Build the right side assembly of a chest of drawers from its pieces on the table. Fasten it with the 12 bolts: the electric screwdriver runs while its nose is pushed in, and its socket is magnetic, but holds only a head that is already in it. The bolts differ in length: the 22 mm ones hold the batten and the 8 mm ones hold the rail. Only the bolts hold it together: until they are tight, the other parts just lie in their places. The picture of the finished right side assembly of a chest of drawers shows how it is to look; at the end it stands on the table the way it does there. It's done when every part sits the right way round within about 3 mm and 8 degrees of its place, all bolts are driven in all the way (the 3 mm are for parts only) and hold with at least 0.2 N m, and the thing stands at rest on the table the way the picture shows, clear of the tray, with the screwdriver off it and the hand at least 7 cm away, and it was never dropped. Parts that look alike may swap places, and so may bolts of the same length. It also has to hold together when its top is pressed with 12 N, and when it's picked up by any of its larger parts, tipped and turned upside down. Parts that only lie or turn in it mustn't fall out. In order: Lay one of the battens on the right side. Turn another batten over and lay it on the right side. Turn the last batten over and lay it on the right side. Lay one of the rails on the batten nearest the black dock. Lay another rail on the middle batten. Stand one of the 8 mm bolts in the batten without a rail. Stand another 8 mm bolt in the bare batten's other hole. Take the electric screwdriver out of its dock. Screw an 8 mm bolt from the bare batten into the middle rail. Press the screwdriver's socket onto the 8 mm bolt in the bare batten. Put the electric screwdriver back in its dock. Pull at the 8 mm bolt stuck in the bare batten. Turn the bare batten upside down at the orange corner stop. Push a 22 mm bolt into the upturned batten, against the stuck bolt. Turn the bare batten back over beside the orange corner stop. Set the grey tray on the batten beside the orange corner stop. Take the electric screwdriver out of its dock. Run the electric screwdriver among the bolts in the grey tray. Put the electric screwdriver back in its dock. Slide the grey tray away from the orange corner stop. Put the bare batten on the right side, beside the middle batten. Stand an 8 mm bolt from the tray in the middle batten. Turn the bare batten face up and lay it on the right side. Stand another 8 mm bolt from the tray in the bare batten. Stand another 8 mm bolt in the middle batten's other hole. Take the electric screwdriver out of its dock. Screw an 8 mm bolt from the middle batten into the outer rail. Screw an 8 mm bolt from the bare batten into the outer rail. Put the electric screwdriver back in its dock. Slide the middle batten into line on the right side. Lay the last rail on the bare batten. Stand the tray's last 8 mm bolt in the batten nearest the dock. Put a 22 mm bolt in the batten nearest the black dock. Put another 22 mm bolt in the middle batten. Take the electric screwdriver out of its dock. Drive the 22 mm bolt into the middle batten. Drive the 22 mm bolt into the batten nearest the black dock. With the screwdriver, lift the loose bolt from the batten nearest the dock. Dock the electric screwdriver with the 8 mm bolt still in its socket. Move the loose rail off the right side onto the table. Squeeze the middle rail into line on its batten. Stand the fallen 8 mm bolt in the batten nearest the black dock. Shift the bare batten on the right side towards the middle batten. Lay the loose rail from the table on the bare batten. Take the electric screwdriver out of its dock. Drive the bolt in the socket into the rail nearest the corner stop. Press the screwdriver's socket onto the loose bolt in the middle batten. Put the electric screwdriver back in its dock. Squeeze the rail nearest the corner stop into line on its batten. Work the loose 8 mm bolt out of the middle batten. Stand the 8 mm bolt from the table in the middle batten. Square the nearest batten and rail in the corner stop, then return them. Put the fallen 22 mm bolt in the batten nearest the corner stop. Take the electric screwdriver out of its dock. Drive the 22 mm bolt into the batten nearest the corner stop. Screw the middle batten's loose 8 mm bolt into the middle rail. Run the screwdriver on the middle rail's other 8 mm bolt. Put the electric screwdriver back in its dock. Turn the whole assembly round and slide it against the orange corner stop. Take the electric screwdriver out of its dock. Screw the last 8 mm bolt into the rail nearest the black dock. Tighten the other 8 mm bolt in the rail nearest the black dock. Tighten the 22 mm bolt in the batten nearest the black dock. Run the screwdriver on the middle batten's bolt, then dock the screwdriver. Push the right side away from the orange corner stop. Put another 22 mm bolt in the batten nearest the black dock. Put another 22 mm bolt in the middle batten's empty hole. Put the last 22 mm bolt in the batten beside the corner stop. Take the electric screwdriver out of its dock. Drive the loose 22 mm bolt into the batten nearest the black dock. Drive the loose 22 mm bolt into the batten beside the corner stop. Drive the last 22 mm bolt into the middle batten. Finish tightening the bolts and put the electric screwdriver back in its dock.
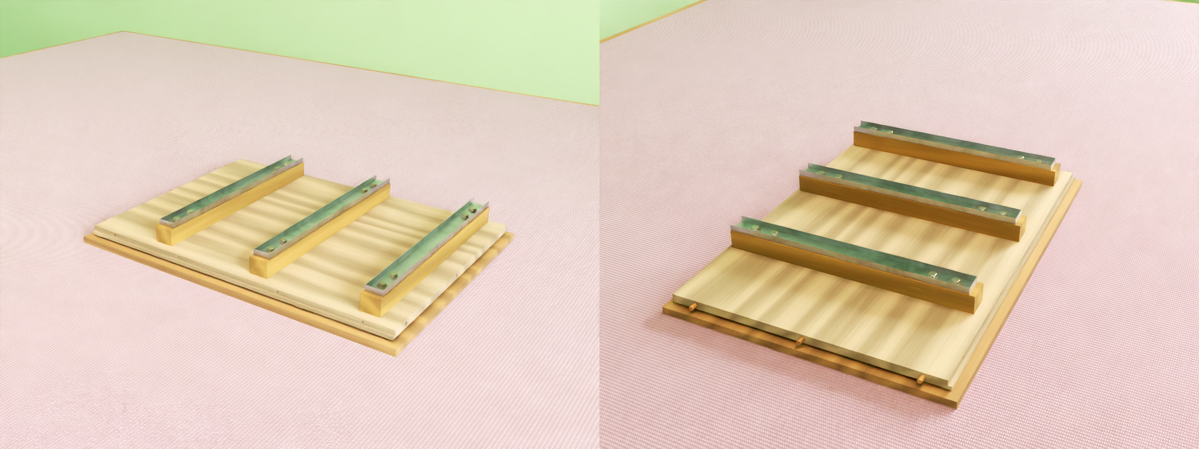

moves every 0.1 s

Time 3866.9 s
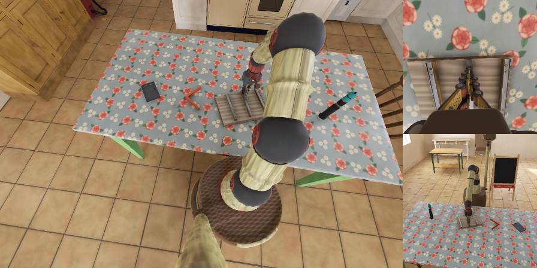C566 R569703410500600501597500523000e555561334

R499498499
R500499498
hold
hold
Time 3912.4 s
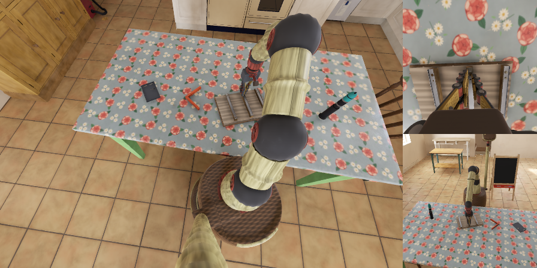C566 R568703414500600501597500523008e554563336

hold
hold
hold
hold
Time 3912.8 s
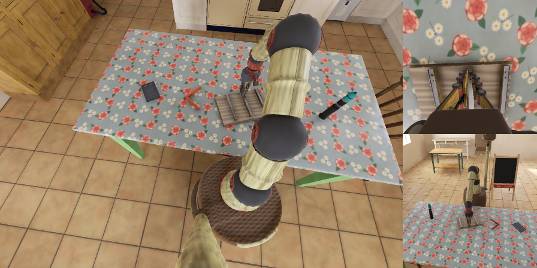C566 R568703414500600501597500523008e554563336

hold
hold
hold
hold
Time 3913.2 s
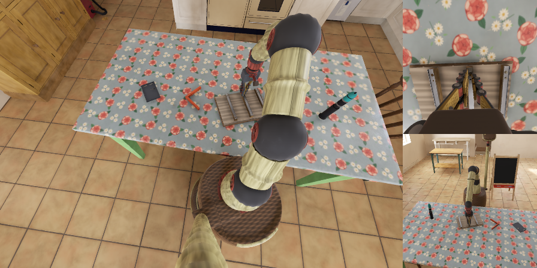C566 R568703414500600501597500523008e554563336

hold
hold
hold
hold
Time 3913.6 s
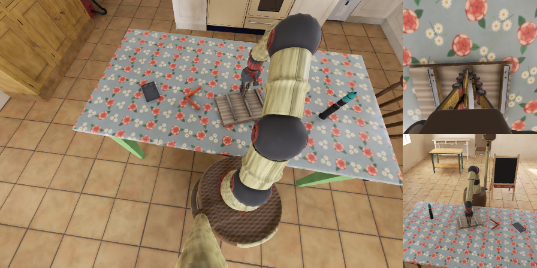C566 R568703414500600501597500523008e554563336

hold
hold
hold
hold
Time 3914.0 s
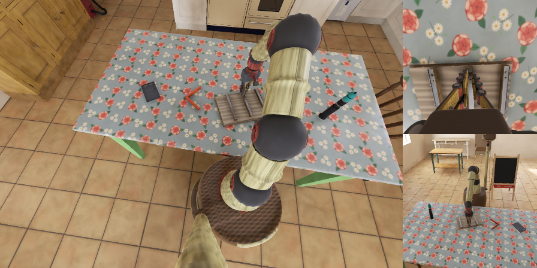C566 R568703414500600501597500523008e554563336

hold
hold
hold
hold
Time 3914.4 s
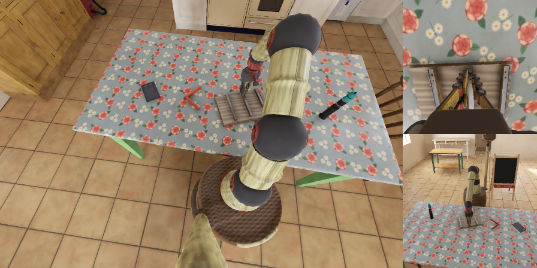C566 R568703414500600501597500523008e554563336

hold
hold
hold
hold
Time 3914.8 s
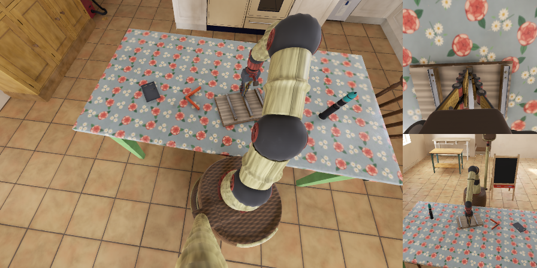C566 R568703414500600501597500523008e554563336

hold
hold
hold
hold
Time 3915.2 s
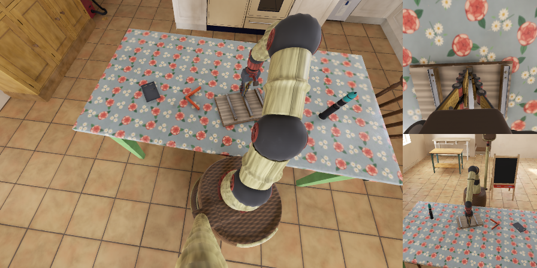C566 R568703414500600501597500523008e554563336

hold
hold
hold
hold
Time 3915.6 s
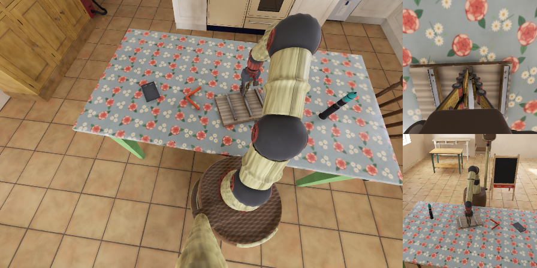C566 R568703414500600501597500523008e554563336

hold
hold
hold
hold
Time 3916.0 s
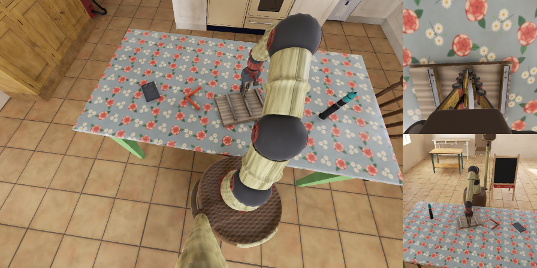C566 R568703414500600501597500523008e554563336

hold
hold
hold
hold
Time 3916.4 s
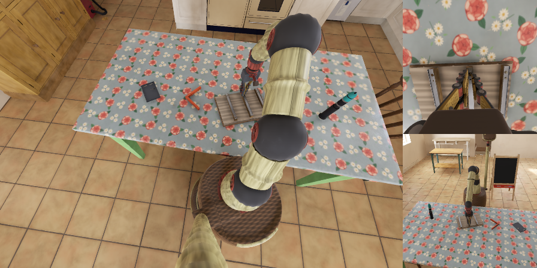C566 R568703414500600501597500523008e554563336

hold
hold
hold
hold
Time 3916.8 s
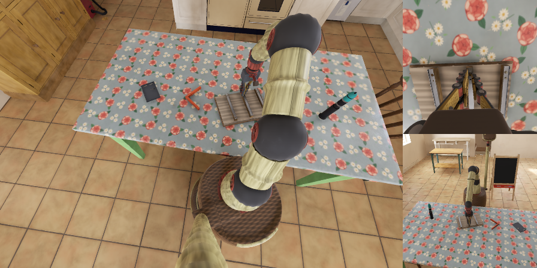C566 R568703414500600501597500523008e554563336

hold
hold
hold
hold
